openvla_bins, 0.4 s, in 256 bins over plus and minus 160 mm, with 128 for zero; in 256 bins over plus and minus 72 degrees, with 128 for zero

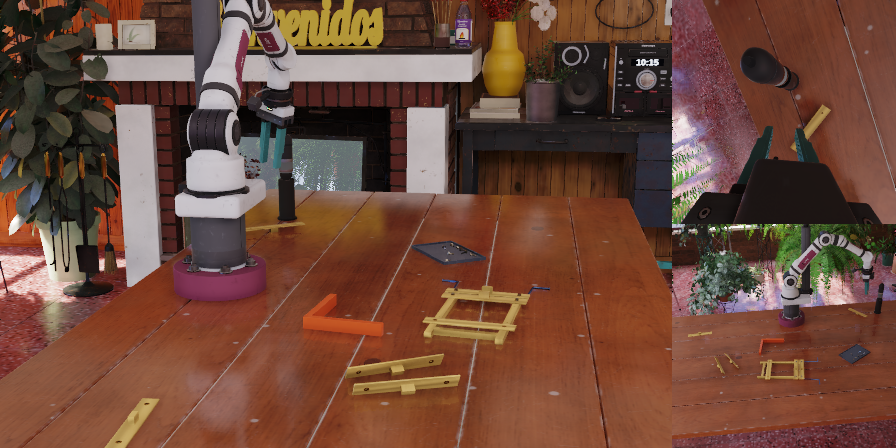R -152 -148 2201, -12 91 41, 76 35 -55, 32. Camera 514, -1 -97 -23

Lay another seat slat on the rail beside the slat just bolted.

142 191 113 125 157 141 101
